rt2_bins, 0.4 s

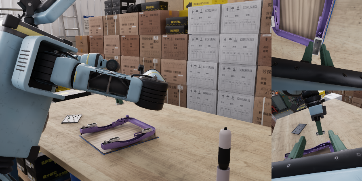R 536 -90 233, 25 91 -32, 97 -26 0, 61. L 574 32 136, -9 -32 -94, 16 93 -33, 20. Base. Camera -327 -1058 514, 67 71 -22, 72 -69 -2

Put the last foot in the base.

0 137 105 125 53 148 125 113 148 107 101 186 115 130 217 128 128 128
